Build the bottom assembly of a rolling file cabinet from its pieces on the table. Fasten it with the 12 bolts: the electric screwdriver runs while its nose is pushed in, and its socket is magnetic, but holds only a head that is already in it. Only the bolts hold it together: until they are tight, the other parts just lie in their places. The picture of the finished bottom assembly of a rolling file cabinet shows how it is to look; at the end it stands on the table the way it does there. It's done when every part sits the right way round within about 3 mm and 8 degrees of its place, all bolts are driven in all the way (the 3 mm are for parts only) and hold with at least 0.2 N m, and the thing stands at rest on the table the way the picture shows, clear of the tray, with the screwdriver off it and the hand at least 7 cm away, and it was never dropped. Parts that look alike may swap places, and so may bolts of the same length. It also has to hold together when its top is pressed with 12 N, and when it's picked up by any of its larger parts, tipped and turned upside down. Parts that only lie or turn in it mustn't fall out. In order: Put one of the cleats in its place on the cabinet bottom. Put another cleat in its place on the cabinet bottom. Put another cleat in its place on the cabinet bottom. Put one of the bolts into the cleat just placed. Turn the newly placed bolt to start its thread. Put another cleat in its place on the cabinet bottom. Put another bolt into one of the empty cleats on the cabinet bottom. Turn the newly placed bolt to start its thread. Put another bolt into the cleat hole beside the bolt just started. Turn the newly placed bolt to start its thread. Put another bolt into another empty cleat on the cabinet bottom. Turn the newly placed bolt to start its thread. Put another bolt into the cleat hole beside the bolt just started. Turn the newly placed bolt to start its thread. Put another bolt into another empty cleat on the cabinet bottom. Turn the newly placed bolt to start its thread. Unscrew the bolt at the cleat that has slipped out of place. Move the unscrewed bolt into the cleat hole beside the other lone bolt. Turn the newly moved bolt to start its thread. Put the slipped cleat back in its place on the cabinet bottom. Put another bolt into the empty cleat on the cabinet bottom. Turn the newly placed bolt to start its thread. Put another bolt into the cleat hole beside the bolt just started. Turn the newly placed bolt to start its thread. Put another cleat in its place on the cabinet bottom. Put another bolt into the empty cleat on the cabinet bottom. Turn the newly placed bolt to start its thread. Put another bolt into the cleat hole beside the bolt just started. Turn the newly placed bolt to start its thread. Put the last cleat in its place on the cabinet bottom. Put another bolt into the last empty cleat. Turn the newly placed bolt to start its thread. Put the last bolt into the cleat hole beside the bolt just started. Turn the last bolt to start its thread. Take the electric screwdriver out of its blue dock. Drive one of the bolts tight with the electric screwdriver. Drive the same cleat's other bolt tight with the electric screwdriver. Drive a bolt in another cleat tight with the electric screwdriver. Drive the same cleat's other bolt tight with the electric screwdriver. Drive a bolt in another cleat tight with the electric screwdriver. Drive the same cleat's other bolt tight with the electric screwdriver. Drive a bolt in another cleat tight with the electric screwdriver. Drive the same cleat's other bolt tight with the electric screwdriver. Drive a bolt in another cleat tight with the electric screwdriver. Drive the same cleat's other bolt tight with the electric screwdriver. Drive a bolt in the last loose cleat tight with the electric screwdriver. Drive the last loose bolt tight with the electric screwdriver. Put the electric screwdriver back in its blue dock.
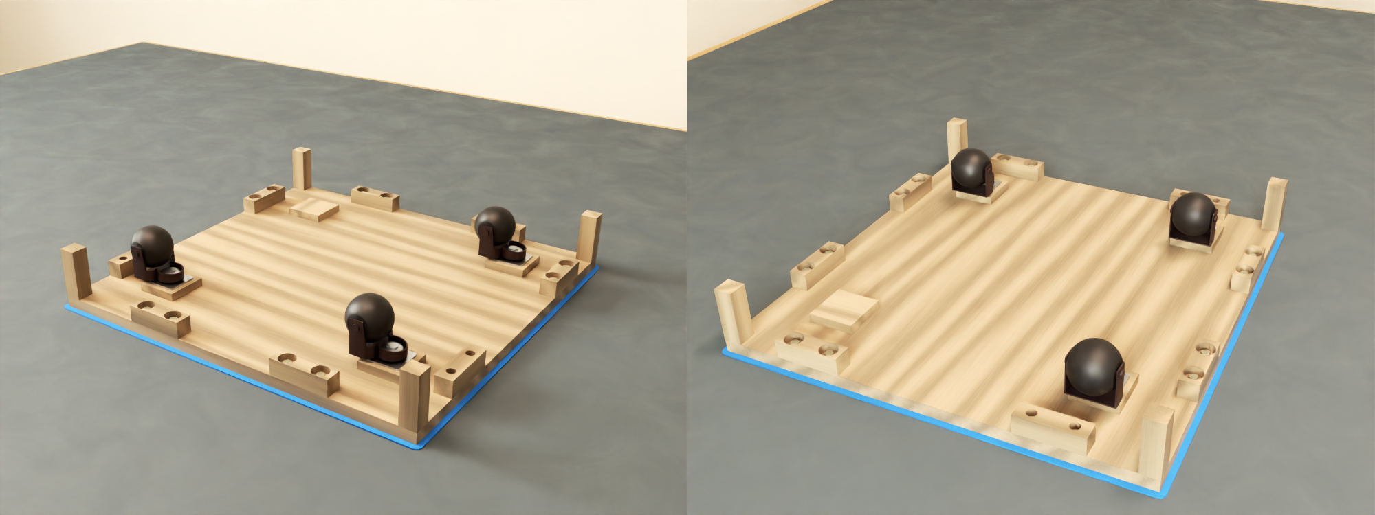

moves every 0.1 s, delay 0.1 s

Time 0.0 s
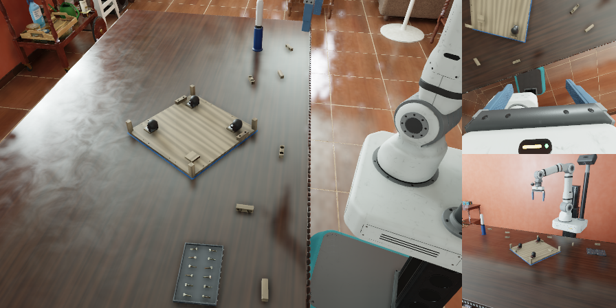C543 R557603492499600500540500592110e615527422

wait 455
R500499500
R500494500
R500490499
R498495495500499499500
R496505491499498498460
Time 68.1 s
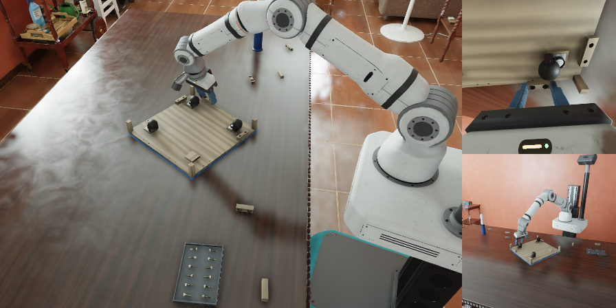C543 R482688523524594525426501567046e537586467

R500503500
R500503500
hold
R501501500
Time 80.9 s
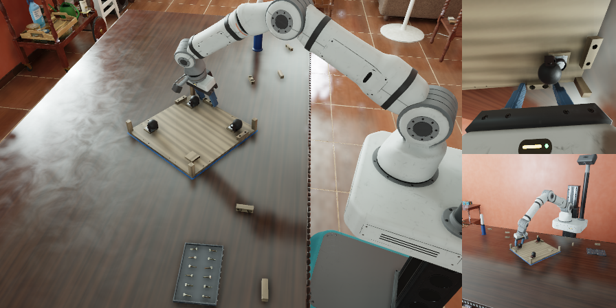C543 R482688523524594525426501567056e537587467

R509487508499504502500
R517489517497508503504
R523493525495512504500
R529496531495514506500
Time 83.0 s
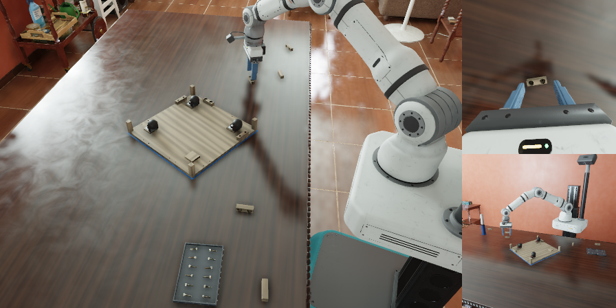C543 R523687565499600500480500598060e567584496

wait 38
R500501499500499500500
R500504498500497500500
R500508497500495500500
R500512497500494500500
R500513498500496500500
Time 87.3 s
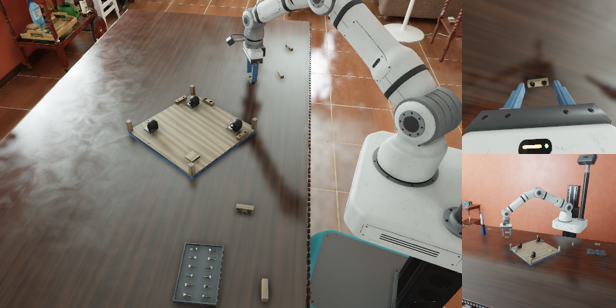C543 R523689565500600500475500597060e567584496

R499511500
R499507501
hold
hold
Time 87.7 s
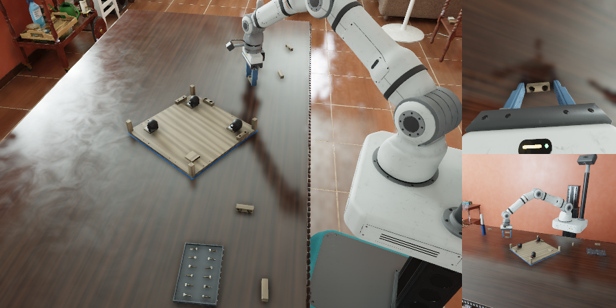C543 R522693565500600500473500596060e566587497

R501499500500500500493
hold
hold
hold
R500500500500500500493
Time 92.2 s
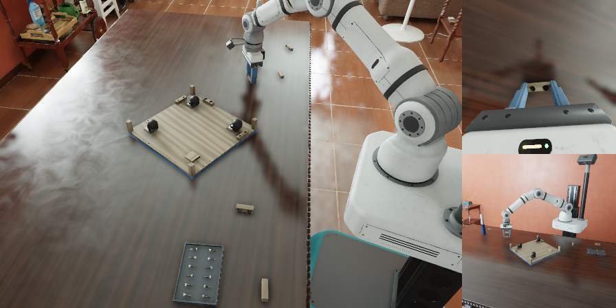C543 R522691565500600500473500596046e566586497

R498468496500499500500
R494464491
R484469481500497500500
R473477471500495499500
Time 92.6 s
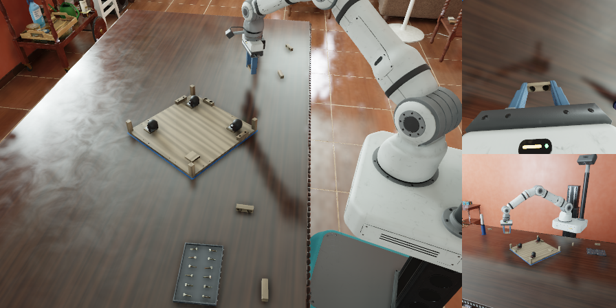C543 R520677562499600500472500596046e567576491

R466486464500494499500
R464492461500493500500
R465497461499493500500
R465498462499494500500
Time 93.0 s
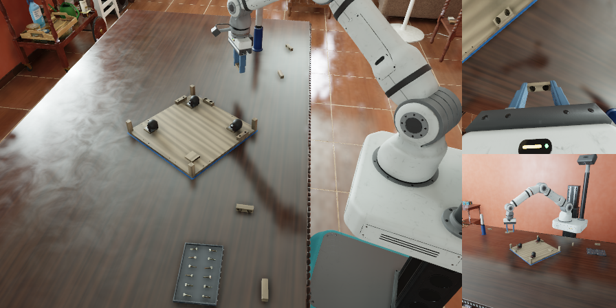C543 R508672549500600500464500593046e562572484

R465499462500494500500
R464498462500493501500
R464499462500493501500
R464500463500494500500
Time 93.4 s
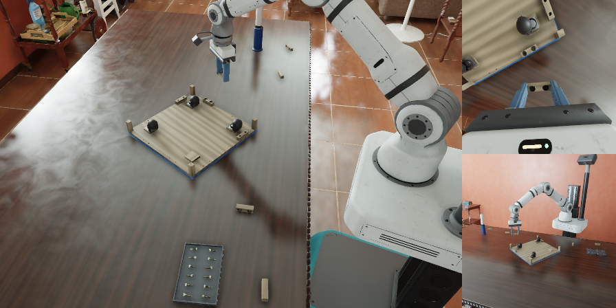C543 R491671530500600500454500589046e552571474

R465501462500494500500
R466501462499493500500
R466500462499493500500
R465499463500494501500
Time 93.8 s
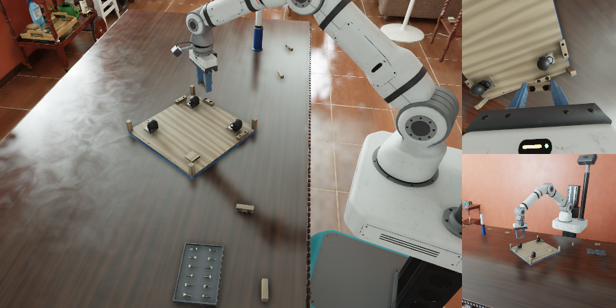C543 R478671516500600500446500584046e546573468

R464499462500494501500
R465499460500493500500
R465500461500493500500
R465501463500494500500
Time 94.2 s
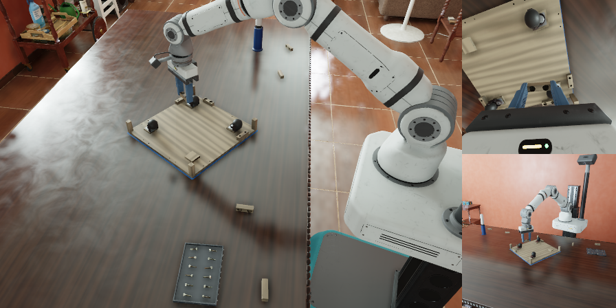C543 R460671497500600500437500578046e537579458

R464502463499494500500
R464504462499493500500
R467506464500494501500
R471509467500495501500
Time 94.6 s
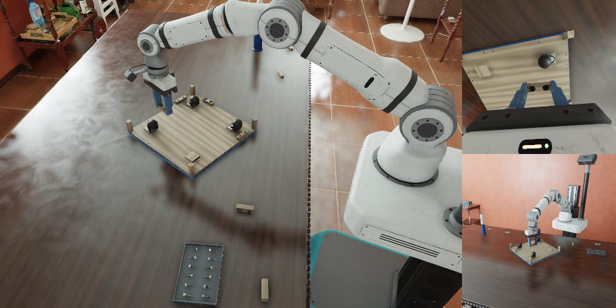C543 R445672481501600500430501572046e528590450

R476513473500495501500
R480517478500496500500
R487519486500498500500
R493519494
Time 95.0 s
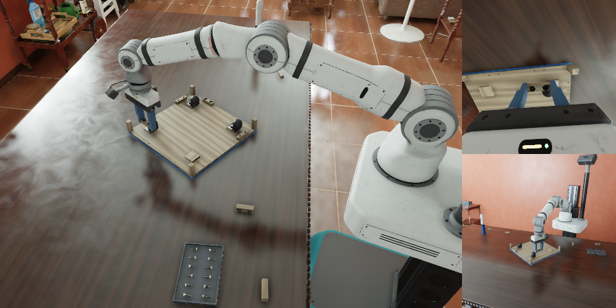C543 R436677471500600500426500567046e523600446

R498515499
R500511500
R500506500
R500502500500499500500
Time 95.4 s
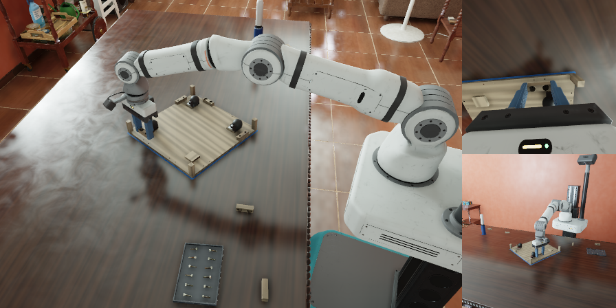C543 R434684470500600500426500567046e522605446

hold
hold
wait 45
R500501500
R500503500
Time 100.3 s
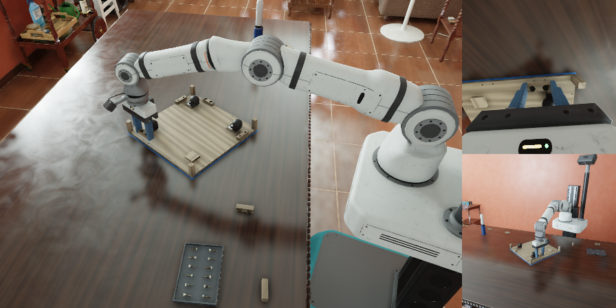C543 R434685470500600500425500566046e521606446

R500504500
R500505500
R500505500501500500500
R500505500
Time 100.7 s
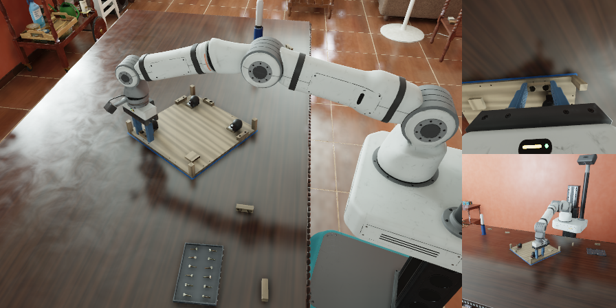C543 R434687470500600500425500566046e521607446

R500505499
R499505500
R499504500
R500504500
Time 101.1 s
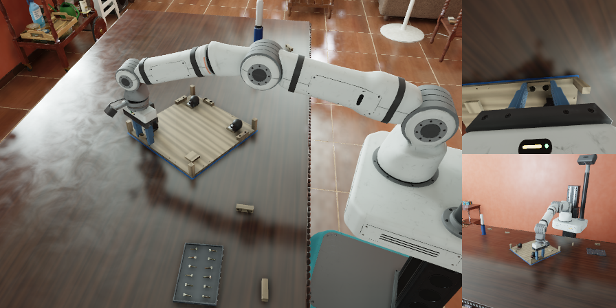C543 R434689470500600501425500566046e521609446

R501504500
hold
R500501500
R500501500
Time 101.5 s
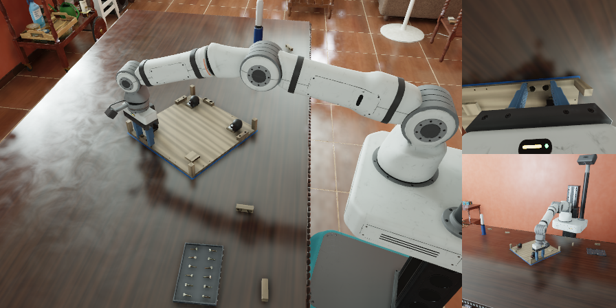C543 R434690470500600501425500566046e521610446

R500502500
hold
R500501500
R500502500
hold
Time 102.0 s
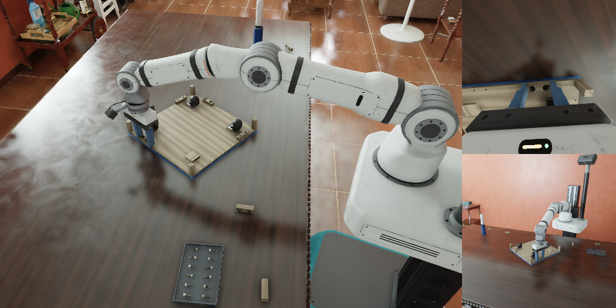C543 R434691470500600501425500566046e521610446

R500500500
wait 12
R500500500500500500515
R500500500500500500510
hold
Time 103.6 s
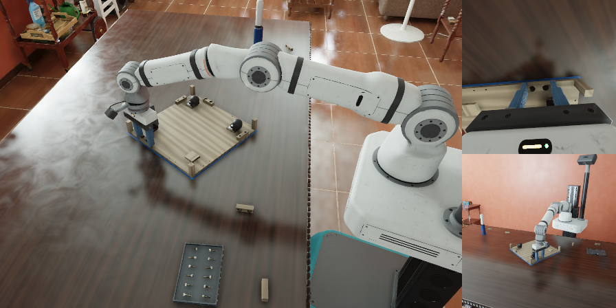C543 R434691470500600501425500566046e521610446

hold
hold
hold
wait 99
R500496500
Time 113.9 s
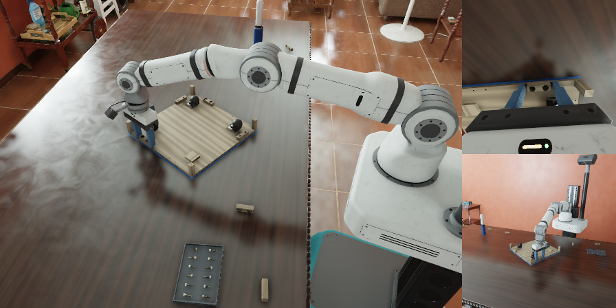C543 R434691470500600501425500566056e521610446

R501490500
R505487497501500500500
R511488493502499499504
R520490487504497497500
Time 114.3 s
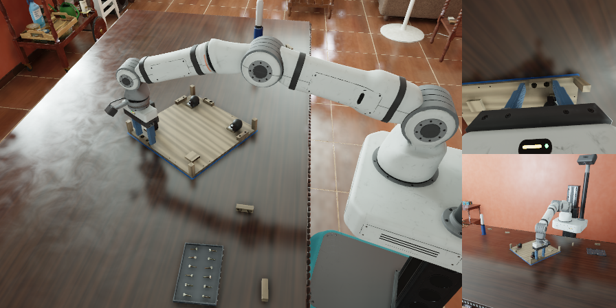C543 R436687469501600502425499566056e522603445

R531493482505496495500
R541495477507495494500
R546496475508494493500
R547496474509494493500
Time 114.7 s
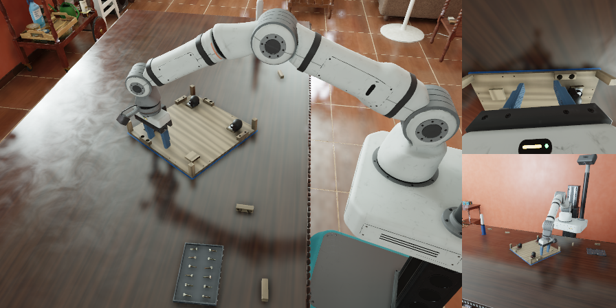C543 R449685461507599510421499561060e526588439

R545497473509494493500
R545498473509494493500
R545499473510494493500
R545498473510494493500
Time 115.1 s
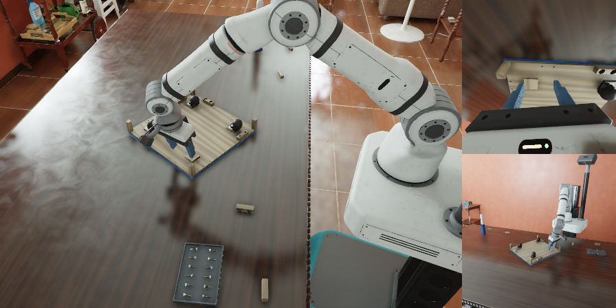C543 R469684450515596525416499554060e533572429

R544497471511493493500
R543497470512493493500
R541498469512493493500
R538498468513492493500
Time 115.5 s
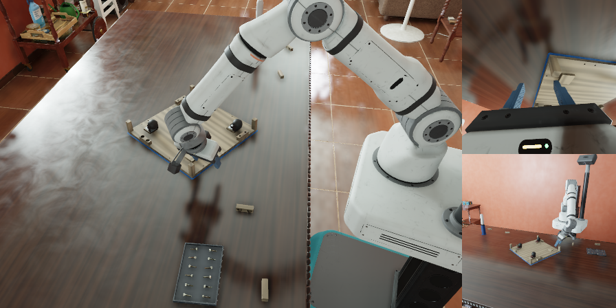C543 R490683436521587544410499543060e540562414

R535497466515491493500
R531496464516491493500
R526496463515492493500
R522497465515492494500
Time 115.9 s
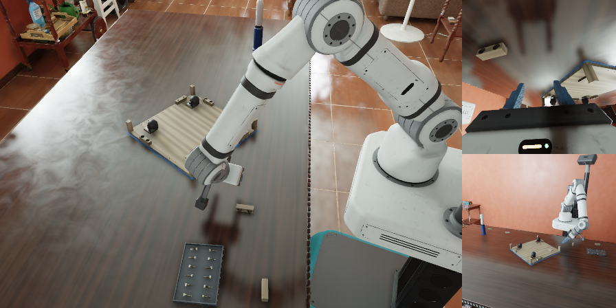C543 R503681420521573565405500531060e543563398

R518497468515492496500
R514498471513493497500
R511500474511494497500
R509503478509495497500
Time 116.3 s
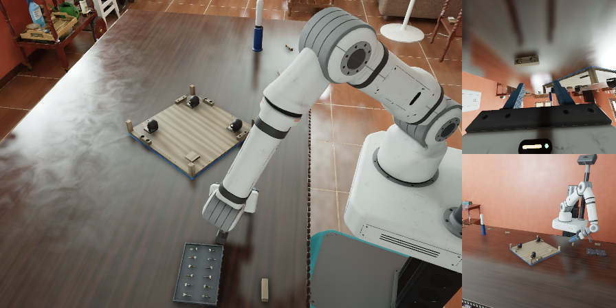C543 R509680408516558580402500520060e544568383

R507505482508495498500
R505507488505497499500
R502508494
R501506499501500500500
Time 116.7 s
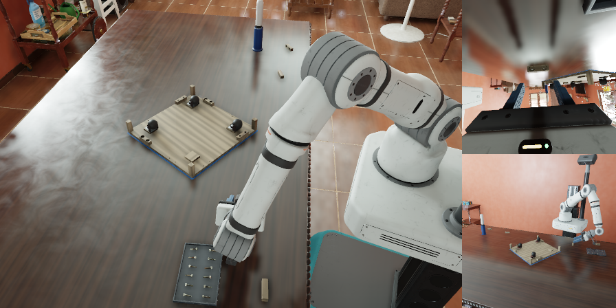C543 R512683402514551585401500516060e544573376

hold
hold
R500500501
hold
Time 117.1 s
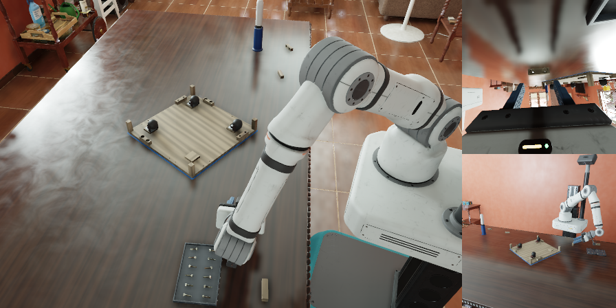C543 R512684402514550585401500516060e544574376

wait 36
R500501500
R500504501
R499508502
R499512503
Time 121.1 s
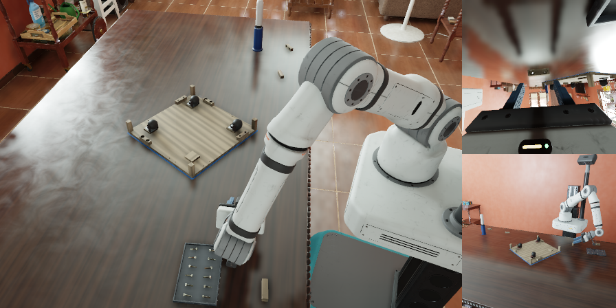C543 R512685403514550585401500516060e543575376

R500513502
R500511500499499499500
R500508500
R500504500500500500500
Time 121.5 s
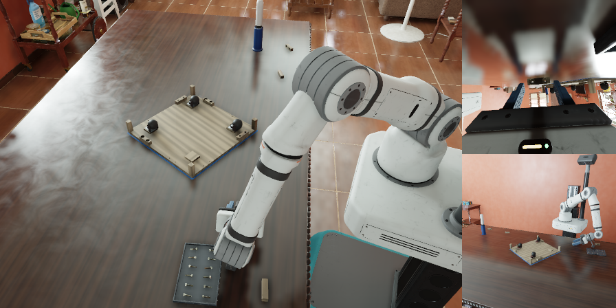C543 R511690403514550585401501515060e541578375

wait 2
R500499500500500500493
hold
R500500500
R500500500500500500504
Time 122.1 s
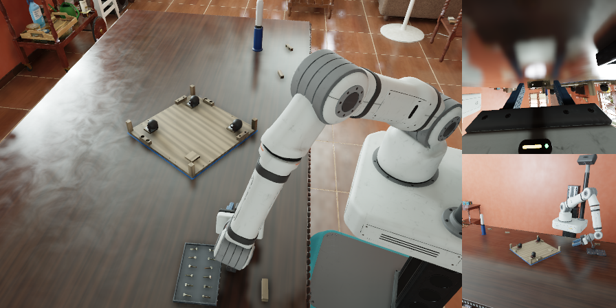C543 R511691403514550585401501515060e541579375

hold
R500500500500500500493
hold
hold
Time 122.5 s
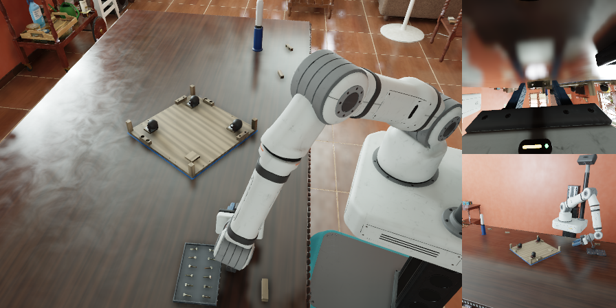C543 R511691403514550585401501515053e541579375

hold
R500500500500500500493
hold
hold
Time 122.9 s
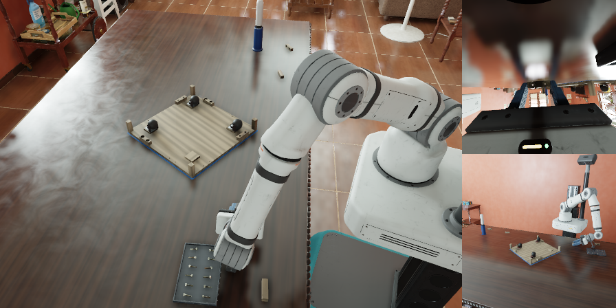C543 R511691403514550585401501515046e541579375

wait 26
R500499500
R500495500
R501489500
R501480500
R500473501
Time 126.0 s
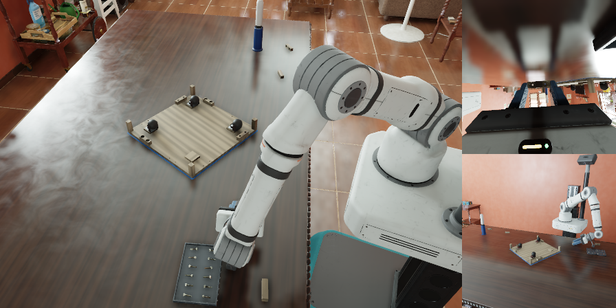C543 R511686403513550585401501515046e543575376

R500468505498501500500
R500464510496502501500
R499470522491504502500
R499481533486505503500
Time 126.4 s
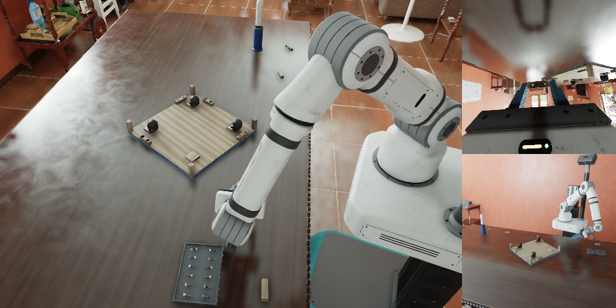C543 R511673408515557581402500518046e548562384

R500490539483506503500
R500493539483507504500
R500496539483507505500
R500499539483506505500
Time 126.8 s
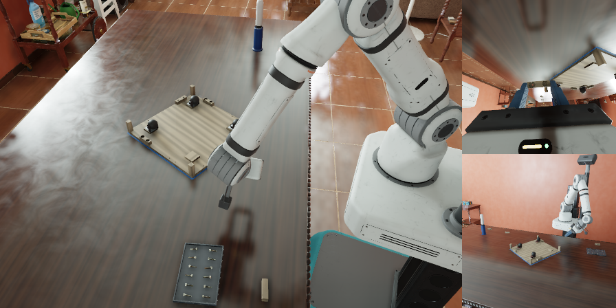C543 R511670425518576562404500527046e554550403

R501501539483506505500
R500502539483507506500
R498502540484507507500
R498501540484506507500
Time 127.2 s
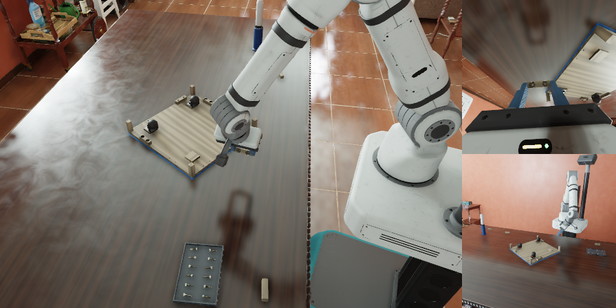C543 R511671442516590540407500537046e559544419

R497500538484506507500
R496500538484506507500
R497500538484507508500
R497498539485507508500
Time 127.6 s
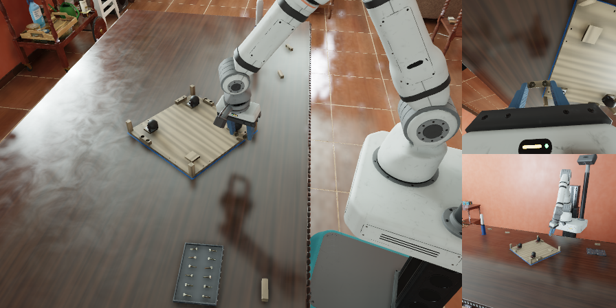C543 R509671458508598515411500545046e564543434

R498498538485506509500
R498500537485506509500
R498501538485506509500
R498501539485506510500
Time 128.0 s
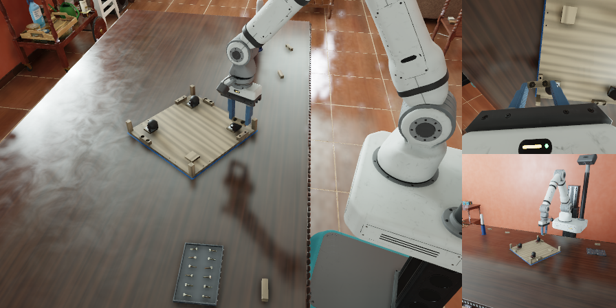C543 R508671475496600493416500554046e567544448

R497502539485507510500
R497503539486507511500
R496506537487506511500
R496508536488506510500
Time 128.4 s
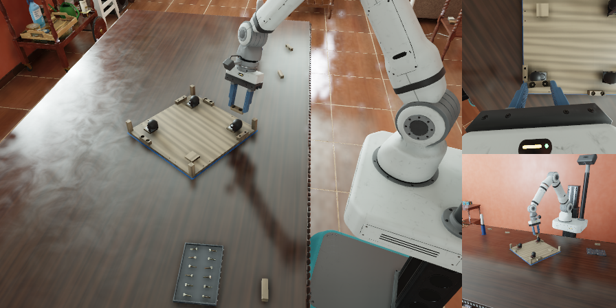C543 R507672489481595475421500561046e568548459

R496514531489505509500
R497519525491504508500
R499522515495503505500
R500522506
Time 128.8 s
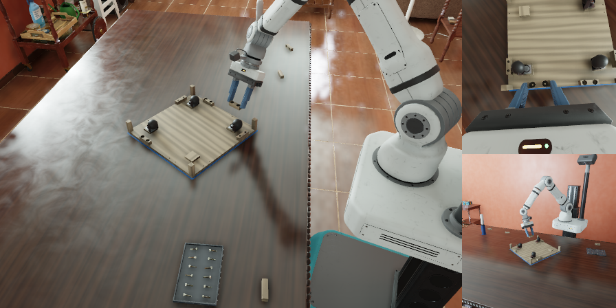C543 R506680502467587463425500566046e567560476

R500518501
R500513500500500500500
R500507500
hold
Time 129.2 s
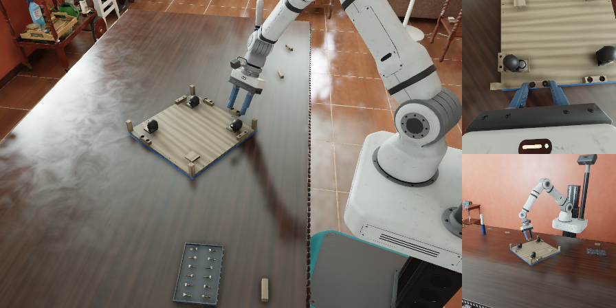C543 R506686502467587463425500566046e565563479

hold
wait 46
R500501500
R500503499499500501500
R500505499
